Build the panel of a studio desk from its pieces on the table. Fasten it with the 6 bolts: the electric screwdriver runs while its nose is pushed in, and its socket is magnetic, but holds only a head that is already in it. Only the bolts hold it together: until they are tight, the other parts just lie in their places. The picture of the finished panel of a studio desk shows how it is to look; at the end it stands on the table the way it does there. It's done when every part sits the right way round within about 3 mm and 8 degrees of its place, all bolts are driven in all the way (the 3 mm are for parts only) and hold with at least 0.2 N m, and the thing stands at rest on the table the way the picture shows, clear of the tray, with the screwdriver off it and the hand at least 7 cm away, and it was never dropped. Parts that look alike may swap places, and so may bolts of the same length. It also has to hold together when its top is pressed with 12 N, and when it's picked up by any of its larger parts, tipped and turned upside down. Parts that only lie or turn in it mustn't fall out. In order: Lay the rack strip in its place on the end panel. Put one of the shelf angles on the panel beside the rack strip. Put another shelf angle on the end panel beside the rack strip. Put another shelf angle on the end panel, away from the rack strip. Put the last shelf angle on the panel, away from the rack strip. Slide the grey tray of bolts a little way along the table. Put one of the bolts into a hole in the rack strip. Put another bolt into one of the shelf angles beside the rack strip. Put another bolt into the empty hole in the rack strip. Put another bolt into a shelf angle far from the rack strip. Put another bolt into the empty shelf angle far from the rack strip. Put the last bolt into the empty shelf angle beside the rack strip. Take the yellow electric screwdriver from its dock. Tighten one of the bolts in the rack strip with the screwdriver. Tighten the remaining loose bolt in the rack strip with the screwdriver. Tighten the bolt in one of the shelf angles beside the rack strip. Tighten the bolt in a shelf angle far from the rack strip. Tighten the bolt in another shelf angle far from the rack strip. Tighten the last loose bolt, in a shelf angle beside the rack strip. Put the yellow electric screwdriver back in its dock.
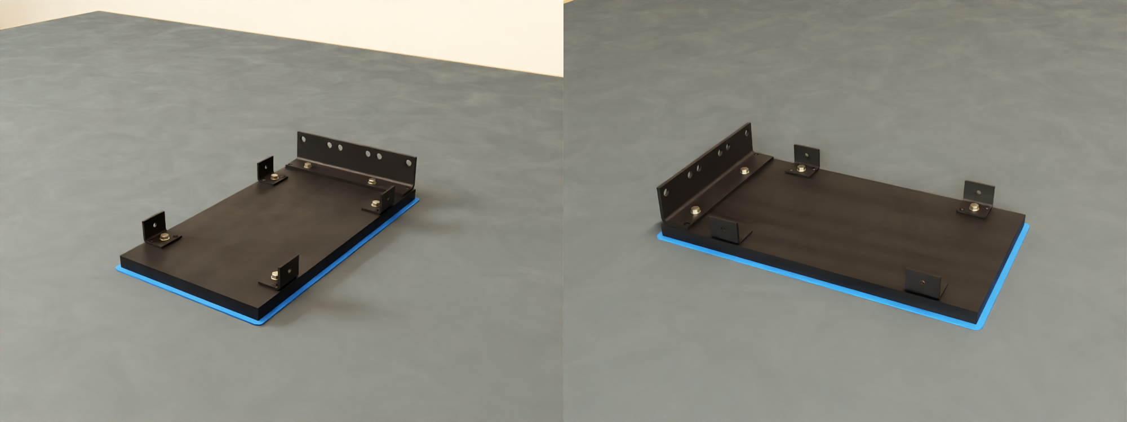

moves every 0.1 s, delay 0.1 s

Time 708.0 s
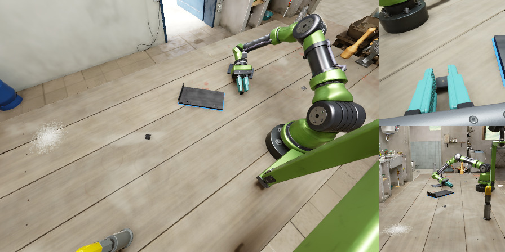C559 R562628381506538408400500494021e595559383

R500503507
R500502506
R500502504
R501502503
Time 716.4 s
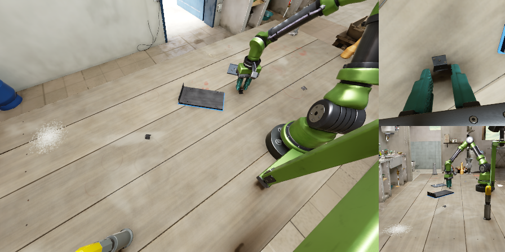C559 R561631389500600496400500492030e602519354

R499507501
R500504501
R501502500
hold
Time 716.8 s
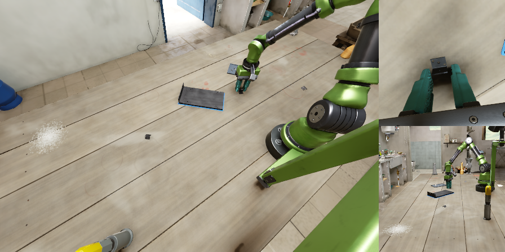C559 R561634389500600496400500492030e602520356

R500501500
R500501500500499500492
hold
R500500500500500500500
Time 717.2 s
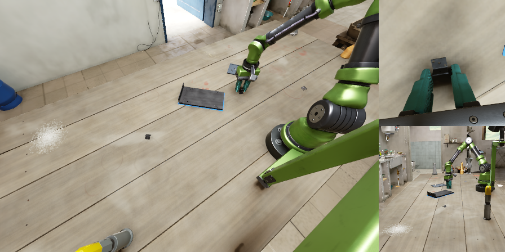C559 R561634389500600496400500492029e602520357

R500500500500500500492
hold
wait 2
R500499500500500500492
hold
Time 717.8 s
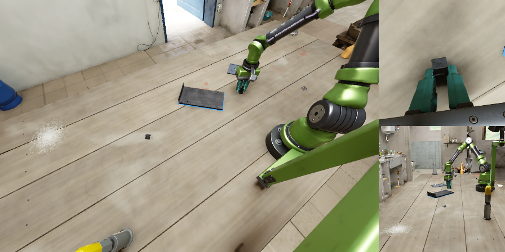C559 R561634389500600496400500491020e602520357

R500500500
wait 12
R500499500
R500495500500499500500e504499498
R499489500500496500500
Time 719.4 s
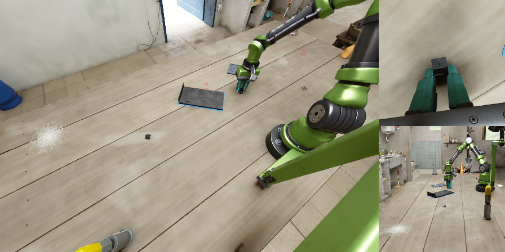C559 R561634389500600496400500491020e602520357

R493483500500489500500
R484478499500483500500
R477476498500477500500
R472477497500472500500
